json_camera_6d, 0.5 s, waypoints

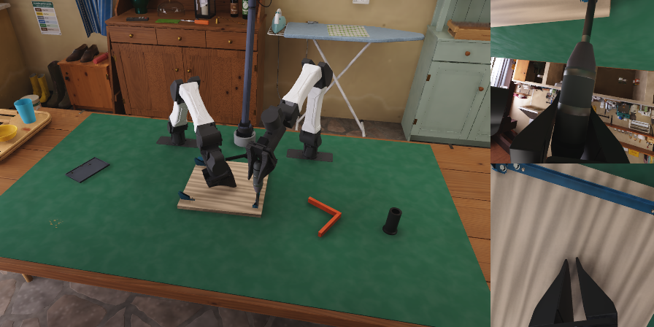R -44 77 1426, 24 74 63, 34 55 -76, 12. L 32 51 1245, -49 82 -30, 83 33 -46, 35. Camera 916, 0 -82 -58
{"right": {"position": [-0.044, 0.077, 1.426], "rotation": [0.912, -0.395, 0.115, 0.335, 0.551, -0.764], "gripper": 0.012}, "left": {"position": [0.032, 0.051, 1.245], "rotation": [0.276, 0.471, 0.838, 0.827, 0.328, -0.457], "gripper": 0.035}}

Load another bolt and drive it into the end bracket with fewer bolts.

{"right": {"position": [-0.044, 0.077, 1.426], "rotation": [0.910, -0.397, 0.119, 0.339, 0.548, -0.764], "gripper": 0.012}, "left": {"position": [0.032, 0.048, 1.244], "rotation": [0.273, 0.475, 0.836, 0.827, 0.328, -0.457], "gripper": 0.025}}
